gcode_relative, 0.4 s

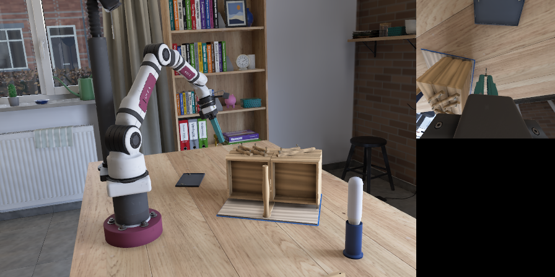R 375 302 180, 28 -18 -94, 46 89 -3, 6. Camera -18 -1036 523, 24 94 -23, 96 -26 -6

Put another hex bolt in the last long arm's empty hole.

G91 G1 X54.1 Y-61.0 Z28.4 A-7.5 B-10.8 C-7.4 S0.1
